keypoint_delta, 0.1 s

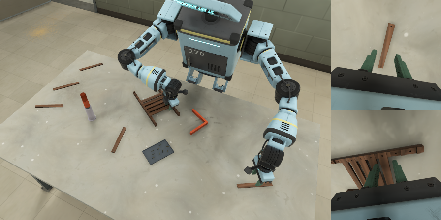R 20 1085 953, -11 97 20, 48 23 -84, 34. L 422 1033 459, 0 100 0, -8 0 100, 46. Base. Camera 1118, 0 76 65, 100 0 0

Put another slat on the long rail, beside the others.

R500501500497498505502500497 L500500500 B500500500
